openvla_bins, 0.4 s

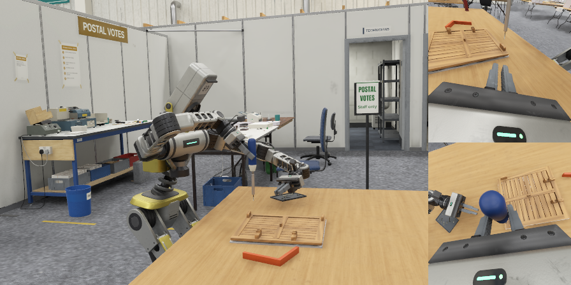R 154 52 1805, 71 70 -11, -28 13 -95, 33. L 278 214 1937, -63 39 -67, -70 8 71, 9. Base. Camera 529, -4 -99 -12

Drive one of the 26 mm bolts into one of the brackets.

115 148 122 126 127 128 55 136 126 158 148 161 85 22 128 128 128
